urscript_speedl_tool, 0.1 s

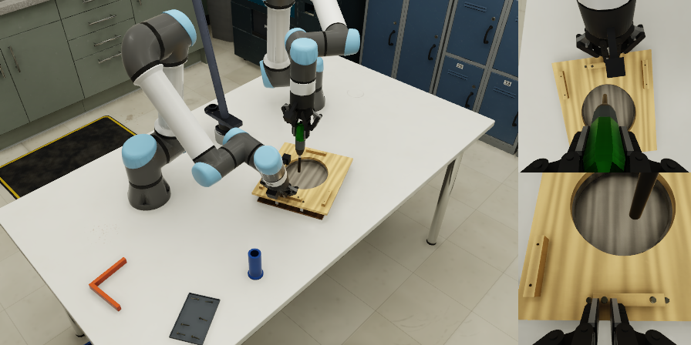R 43 1123 1208, 16 88 45, 91 4 -40, 11. L 105 924 1279, -1 100 -1, -85 0 52, 30. Camera 1202, -2 65 76, 100 3 0

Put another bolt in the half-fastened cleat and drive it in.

speedl(in_tool([0.031, -0.010, -0.073, 0.00, 0.00, 0.00]), a=5) # right
rq_move(221) # right
speedl(in_tool([0.000, 0.000, 0.000, 0.00, 0.00, 0.00]), a=5) # left
rq_move(200) # left
